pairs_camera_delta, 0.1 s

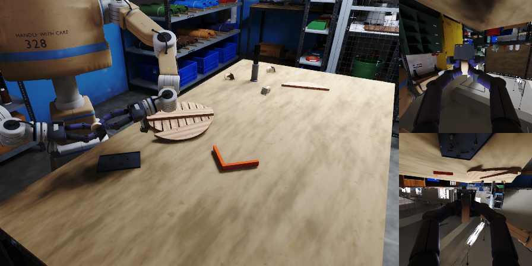R -338 -3 932, 87 -1 49, -44 -47 77, 14, tips 0 -15 145, 0 16 146. L -320 -27 927, -89 37 -26, 42 47 -77, 7, tips 0 11 145, 0 -13 146. Base. Camera 606, 0 -86 -51

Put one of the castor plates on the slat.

R: position x=+0 y=+0 z=+0 rotation rx=-0.1 ry=-0.1 rz=+0.0 grip=-14 thumb thumb_x=+0 thumb_y=+21 thumb_z=-10 index index_x=+0 index_y=-32 index_z=-17 | L: position x=+0 y=+0 z=+0 grip=-7 thumb thumb_x=+0 thumb_y=+1 thumb_z=+0 index index_x=+0 index_y=-1 index_z=+0 | base forward=+0 left=+0 turn_left=+0.0
